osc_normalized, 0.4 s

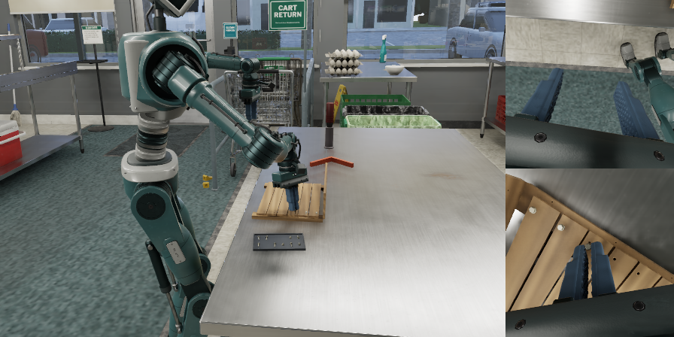R 401 -162 40, 8 -18 -98, -92 -39 0, 6. L 373 336 230, 0 0 -100, -50 -86 1, 56. Base. Camera -9 -1483 631, 19 93 -32, 98 -21 -2

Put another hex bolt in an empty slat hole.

[0.006, -0.022, 0.001, 0.000, 0.000, 0.000, 1.00, 0.000, 0.000, 0.000, 0.000, 0.000, 0.000, -0.02, 0.000, 0.000, 0.000]
